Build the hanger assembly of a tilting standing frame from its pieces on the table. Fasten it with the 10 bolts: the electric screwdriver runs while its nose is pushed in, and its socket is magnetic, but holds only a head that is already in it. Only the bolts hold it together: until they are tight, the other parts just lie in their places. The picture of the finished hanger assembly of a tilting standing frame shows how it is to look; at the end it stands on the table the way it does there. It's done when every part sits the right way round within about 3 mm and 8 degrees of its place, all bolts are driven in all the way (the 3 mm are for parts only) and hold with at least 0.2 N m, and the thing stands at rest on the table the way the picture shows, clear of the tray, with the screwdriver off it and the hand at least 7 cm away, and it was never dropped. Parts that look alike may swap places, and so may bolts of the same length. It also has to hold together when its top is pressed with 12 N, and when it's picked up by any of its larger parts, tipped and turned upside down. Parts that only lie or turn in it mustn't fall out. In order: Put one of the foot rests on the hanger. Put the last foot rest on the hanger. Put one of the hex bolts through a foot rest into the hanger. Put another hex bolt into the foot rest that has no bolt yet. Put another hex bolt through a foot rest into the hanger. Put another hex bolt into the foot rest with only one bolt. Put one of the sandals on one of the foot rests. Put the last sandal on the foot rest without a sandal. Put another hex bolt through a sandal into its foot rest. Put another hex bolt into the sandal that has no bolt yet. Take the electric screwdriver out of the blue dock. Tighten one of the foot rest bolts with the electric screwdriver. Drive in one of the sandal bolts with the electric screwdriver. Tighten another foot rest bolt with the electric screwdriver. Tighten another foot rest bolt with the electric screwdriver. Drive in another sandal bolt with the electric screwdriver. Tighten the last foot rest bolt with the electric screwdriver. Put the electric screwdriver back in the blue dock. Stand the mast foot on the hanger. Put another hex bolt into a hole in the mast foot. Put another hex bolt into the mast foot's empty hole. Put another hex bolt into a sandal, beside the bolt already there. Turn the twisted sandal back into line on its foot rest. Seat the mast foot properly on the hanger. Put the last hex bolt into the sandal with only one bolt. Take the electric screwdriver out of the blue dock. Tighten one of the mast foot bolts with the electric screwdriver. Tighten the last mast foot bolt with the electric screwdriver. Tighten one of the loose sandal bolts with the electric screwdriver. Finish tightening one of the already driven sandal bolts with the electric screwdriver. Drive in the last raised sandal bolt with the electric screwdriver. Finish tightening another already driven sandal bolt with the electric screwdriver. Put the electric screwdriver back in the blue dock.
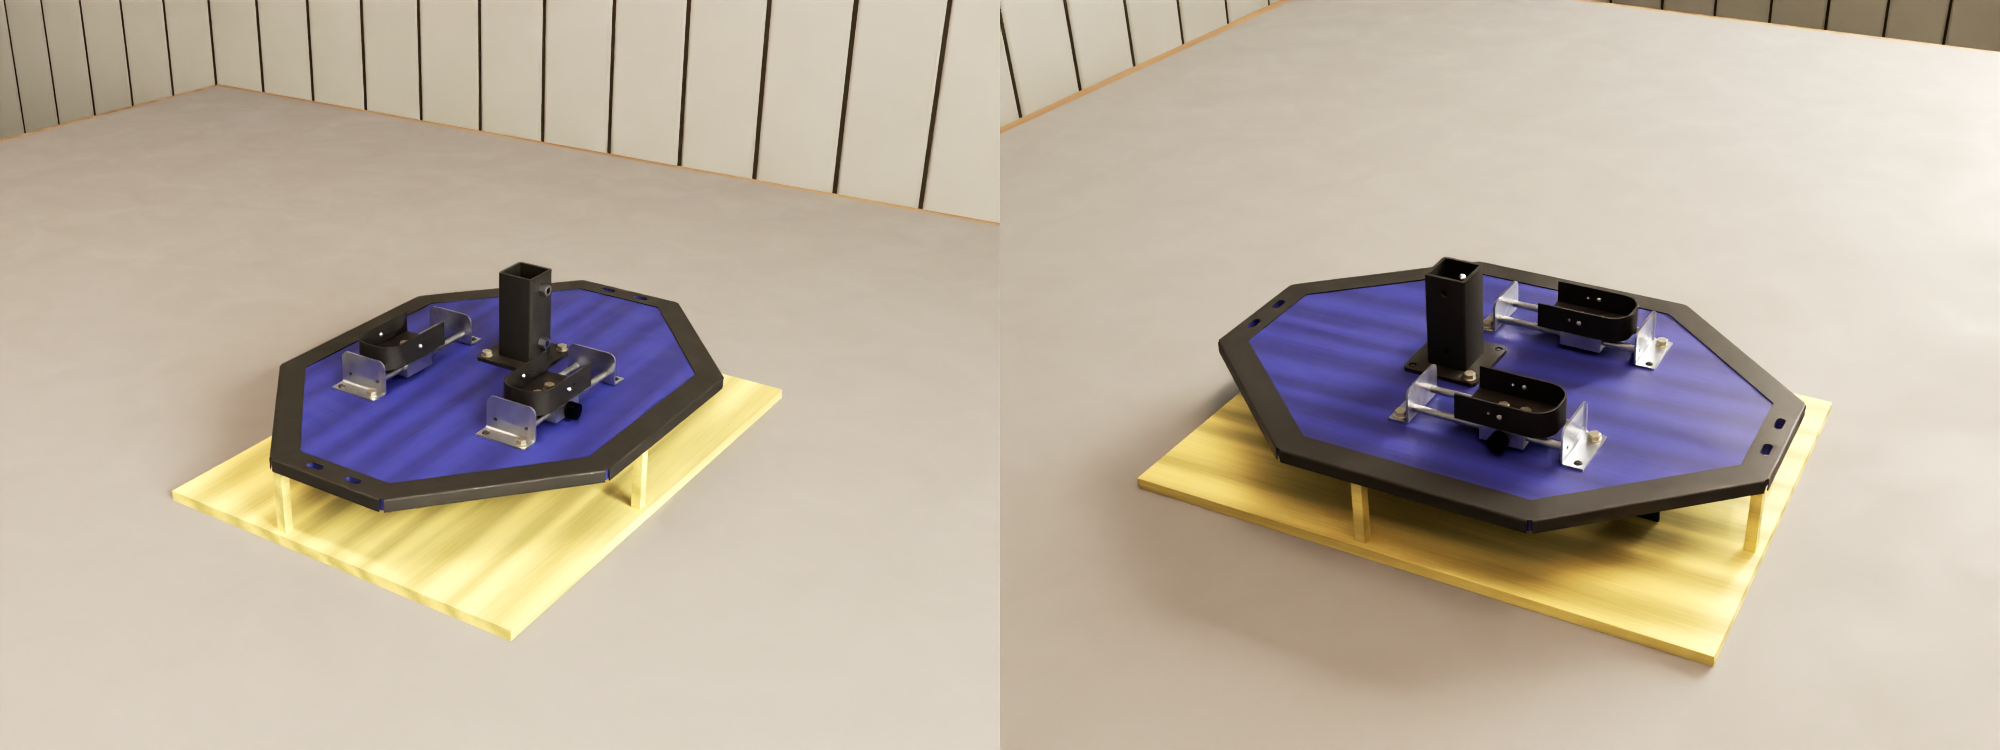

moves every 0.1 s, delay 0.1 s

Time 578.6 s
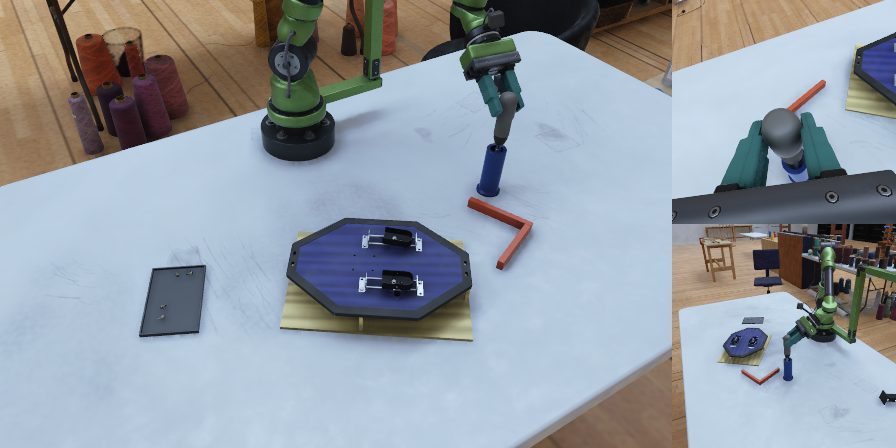C543 R575646481528558423406501467034e498565525

R499500500
hold
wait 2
R500500500
R500502500
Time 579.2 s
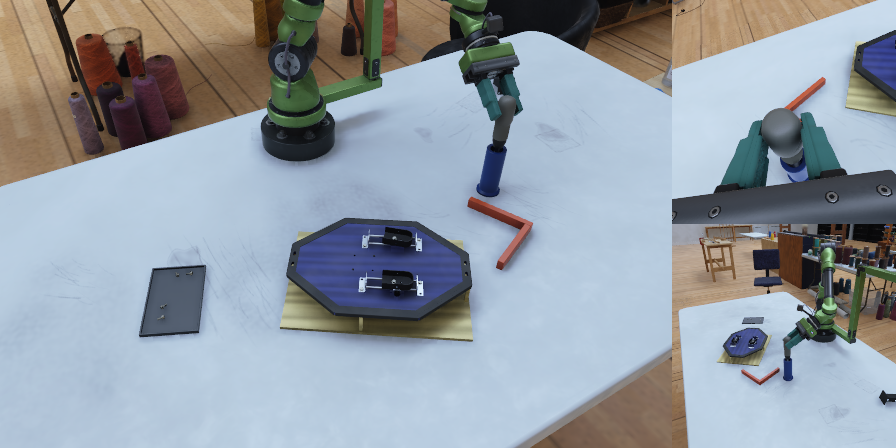C543 R575647481528558423406501467034e498566525

R500505499
R500505499
R500505499
R500504500
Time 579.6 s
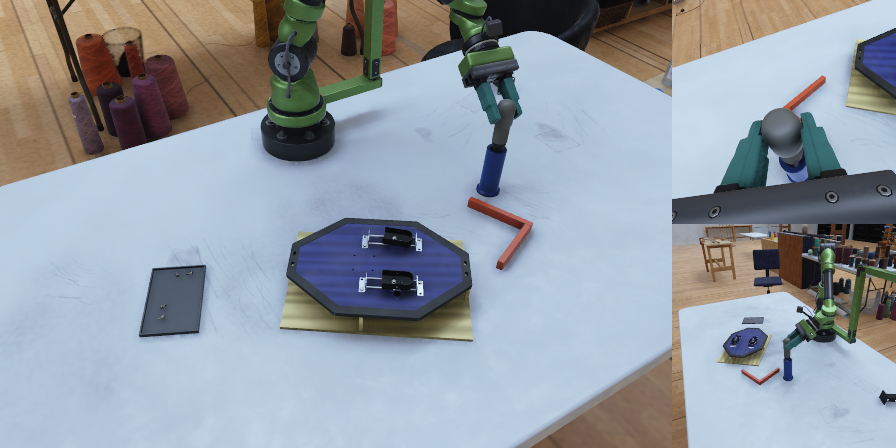C543 R575649480528558423406501467034e499566524

R500505500
R500505500
R500498499
hold
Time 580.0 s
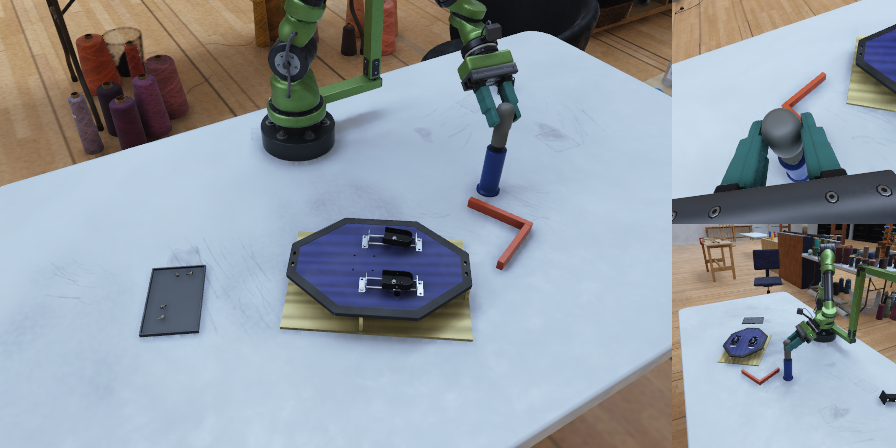C543 R575651481527558423406501467034e500566524

hold
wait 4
R500500499500500500530
hold
hold
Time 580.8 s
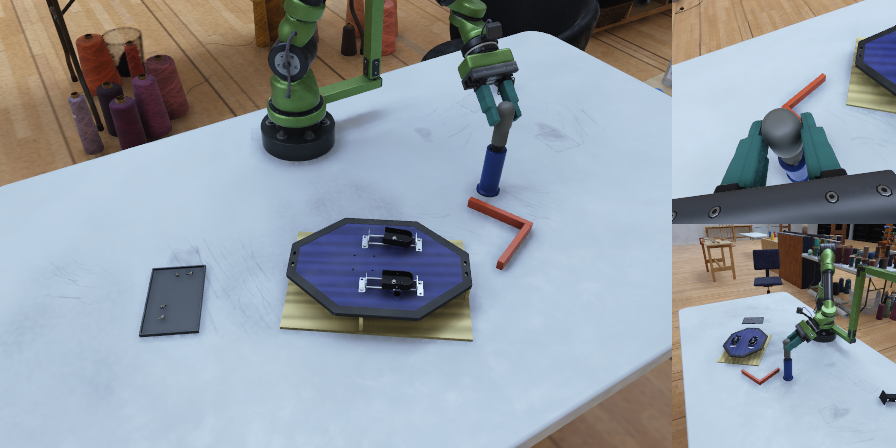C543 R575650480527558424406501467037e500566524

hold
hold
hold
hold
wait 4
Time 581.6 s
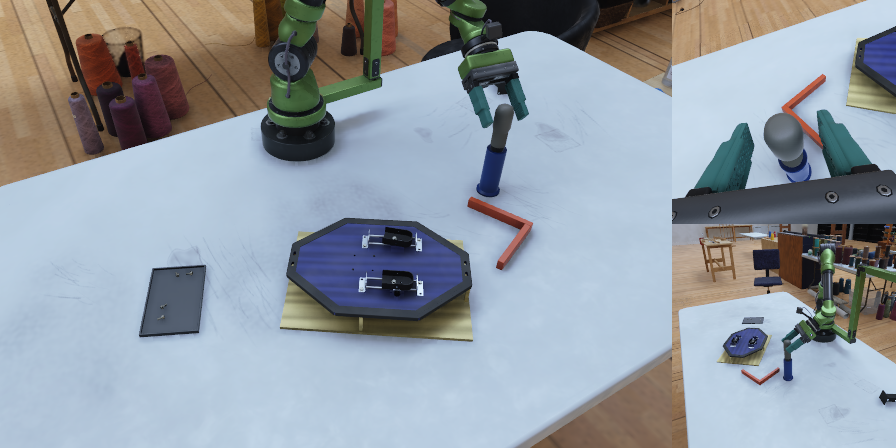C543 R575650480528558423406501467064e500566524

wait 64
R499497504
R496492511
R494488518
R493485521
R493483522500501501500
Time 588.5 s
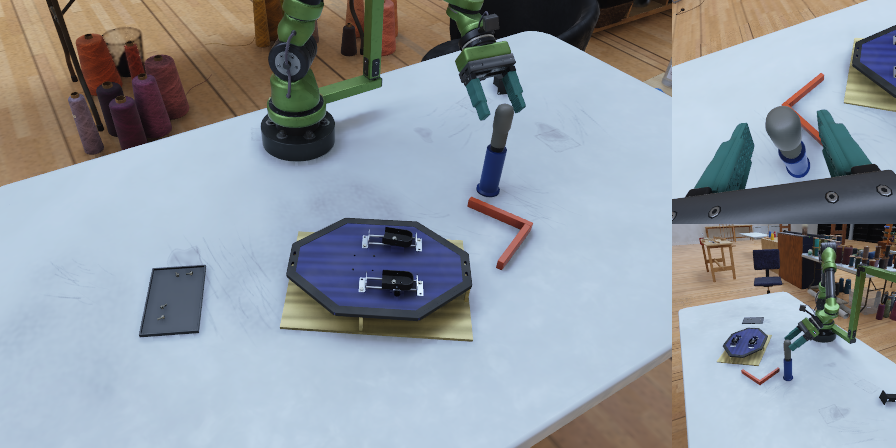C543 R574647484528558423406501467064e497565526

R494481521501502501500
R500485524504506500500
R506496532508515500500
R511506541512521501509e536512498
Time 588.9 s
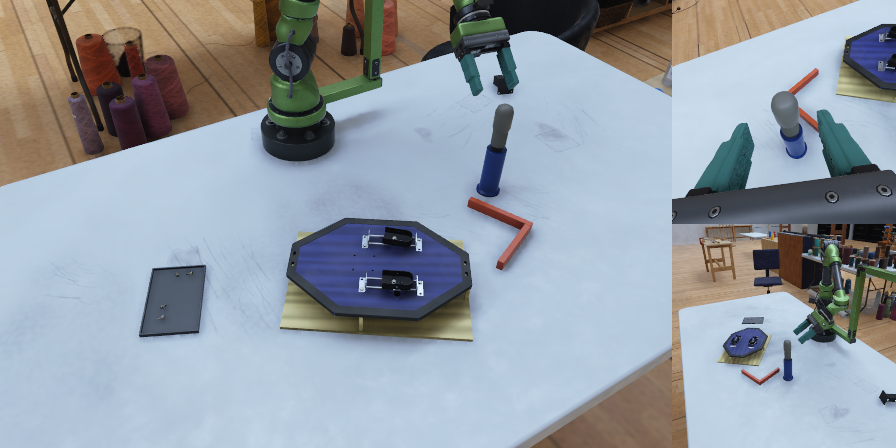C543 R572640494524560424404501471064e492564528

R513511546515523500500e542516495
R513512547515524498500
R513513548515524497500e539520497
R513514549514524495500
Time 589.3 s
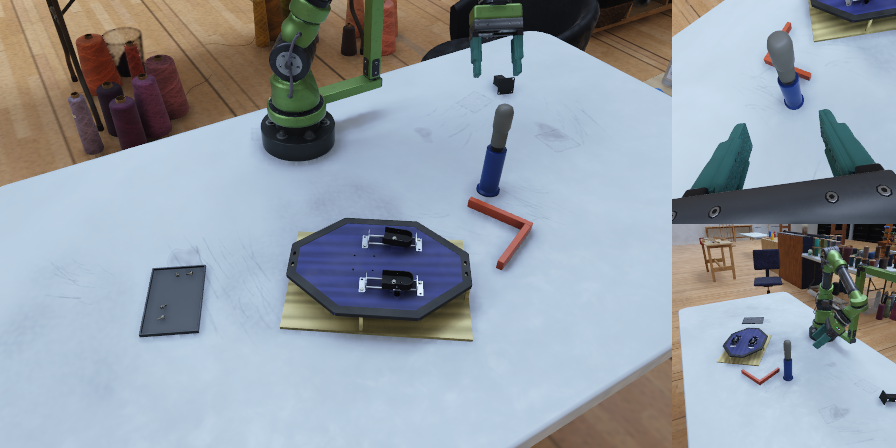C543 R577643513501575434400504504073e509570528

R513515548514524494500e531521499
R513517549513523493500e529522499
R515520548513523492500
R517521549512523490500e525524501
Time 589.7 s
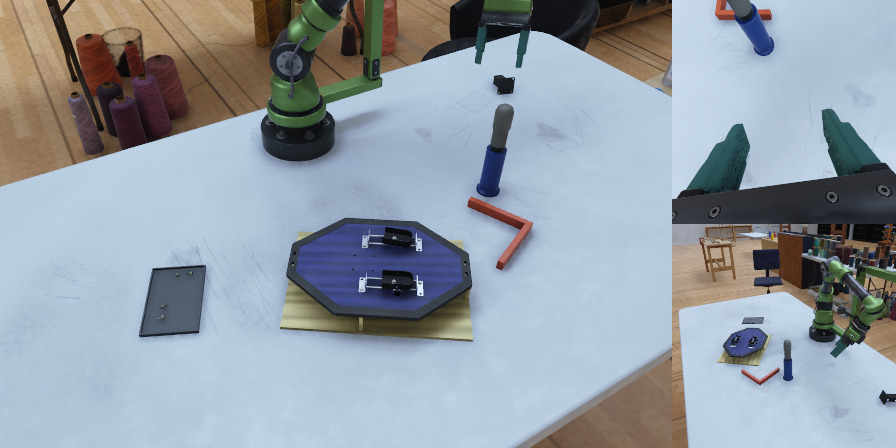C543 R583651537486588455410508544073e526582528

R518521549511523489500
R519522547510523488500e521523503
R520524546509522487500e520524504
R521525545507522486500e519525505
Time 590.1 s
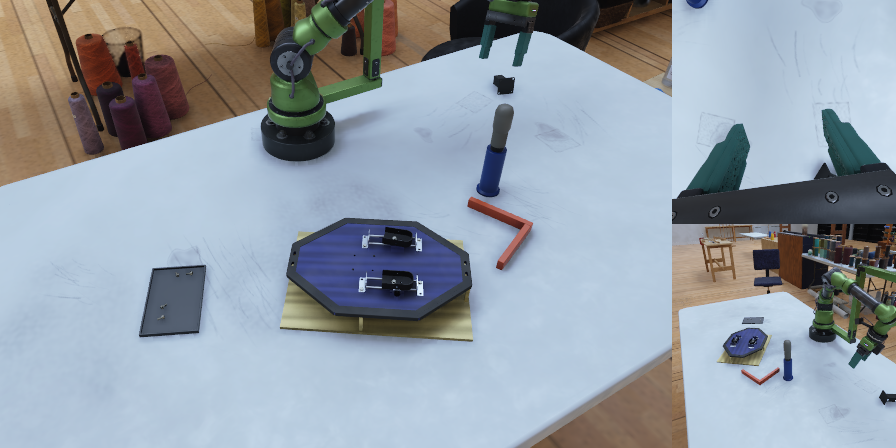C543 R589659556487595472429511570073e533589529

R519525547506522485500e518527507
R519525546505522485500e517528510
R519524544504521485500e515529515
R517521539503518486500e513528516
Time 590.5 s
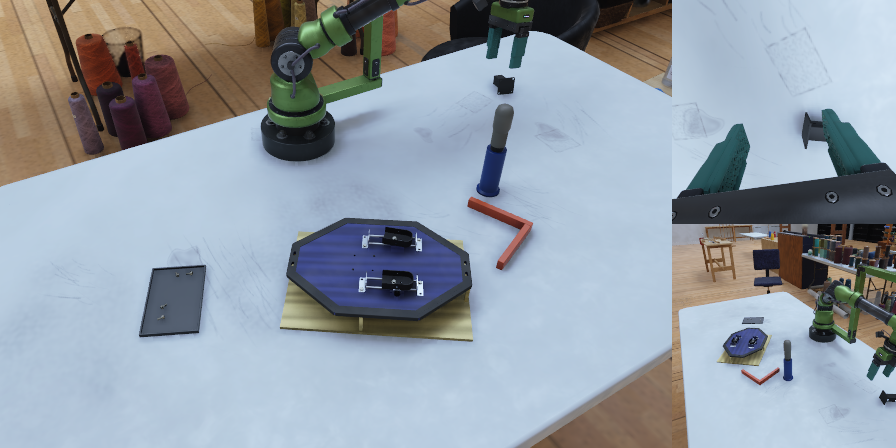C543 R597669575499598483459515590073e541601533

R513516530502514489500e510525514
R510510518501509492500e507519509
R505504508
R502501502
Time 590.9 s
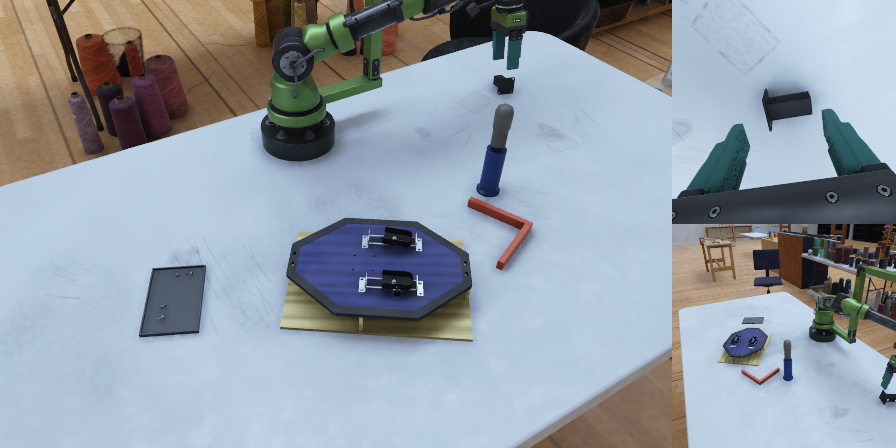C543 R603677588510598484482518597073e545612540

hold
R500500500500500500500
hold
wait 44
R500505500
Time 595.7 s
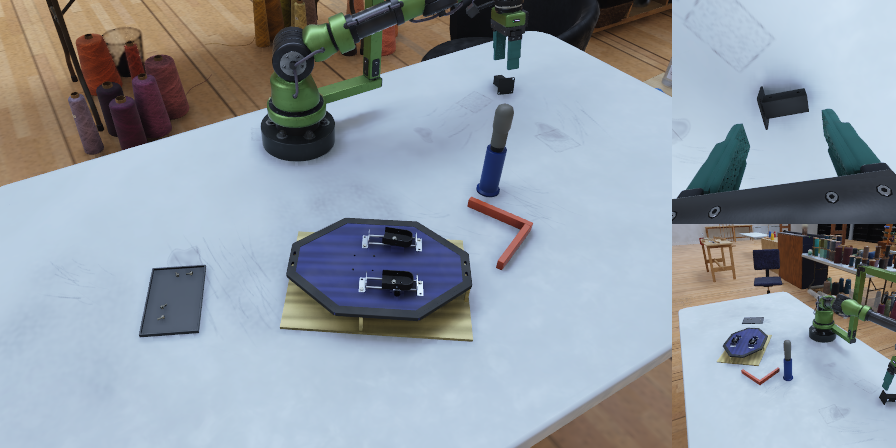C543 R603677589511598484483518597073e545613540

R501512499
R501518498
R501519498
R500517498500499499500
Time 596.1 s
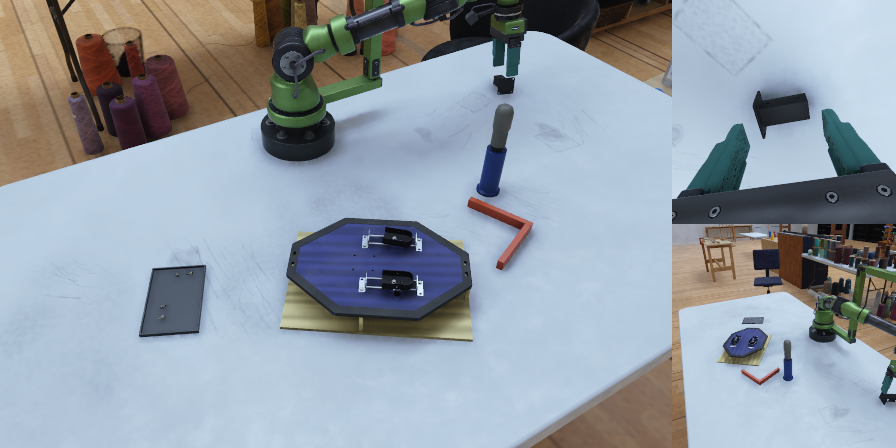C543 R603682588511598484483518597073e546615539

R500515498
R501513498
R502511498
R501508499
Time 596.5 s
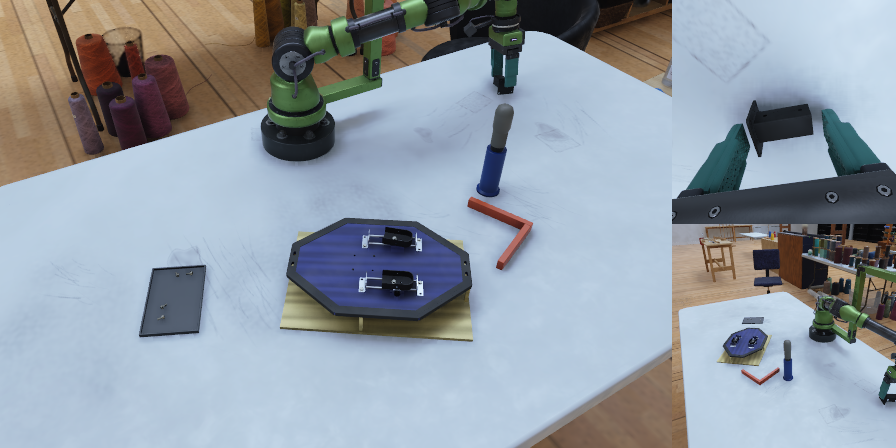C543 R604689587512598484482518597073e547617538

hold
hold
R500499500500500500472
hold
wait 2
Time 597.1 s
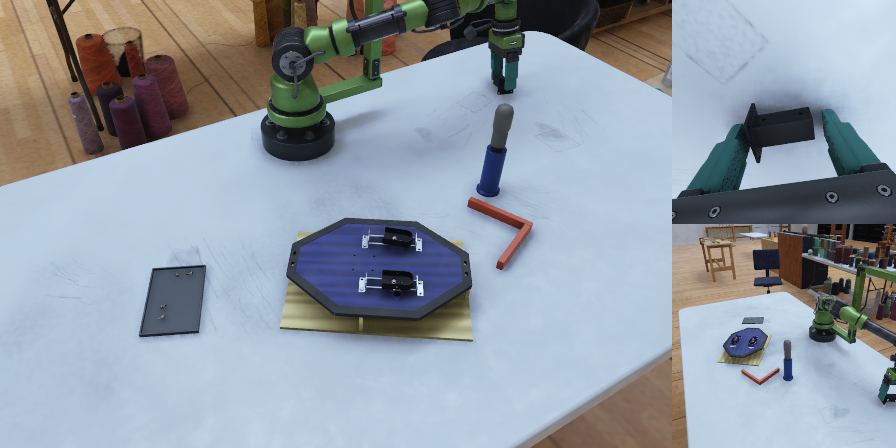C543 R604690587512598484482518597073e548618538

hold
hold
hold
hold
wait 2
